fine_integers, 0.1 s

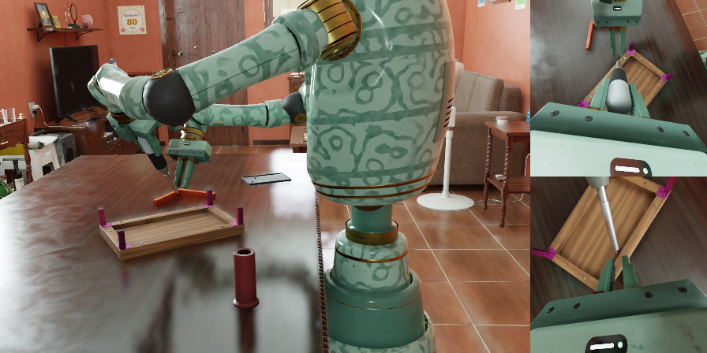R 509 24 96, -2 59 -81, 100 7 2, 14. L 504 162 222, 1 -63 -78, -98 16 -14, 32. Base. Camera -227 1250 483, 36 -90 -26, -93 -37 -3
50918,2416,9623,-17901,-19269,-6065,1418,50442,16234,22203,16485,-20448,7298,3209,0,0,0

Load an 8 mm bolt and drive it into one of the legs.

50821,218,9989,-16563,-21228,-6792,1418,49406,15884,22450,17019,-20397,7043,2258,2,-9,-4
